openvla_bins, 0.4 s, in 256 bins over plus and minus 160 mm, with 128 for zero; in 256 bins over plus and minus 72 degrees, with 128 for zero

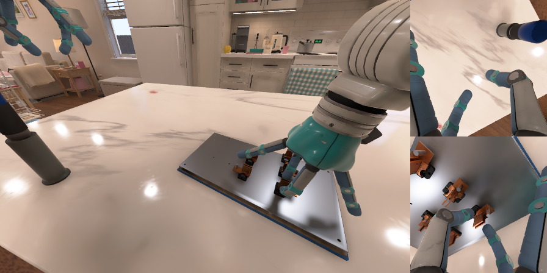R 151 83 253, -14 79 60, -53 45 -72, 22, tips 0 -18 123, 95 0 110, 0 18 123, -93 0 111. L -297 -169 261, 0 83 56, -25 54 -80, 32, tips 0 23 123, 96 0 108, 0 -23 123, -95 0 110. Base. Camera 254, 0 -83 -56

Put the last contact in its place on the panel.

128 126 126 128 128 128 45 128 128 128 128 128 128 128 128 128 129 128 129 128 128 128 128 128 128 66 128 128 128 128 128 128 128 128 128 128 128 128 128 128 128
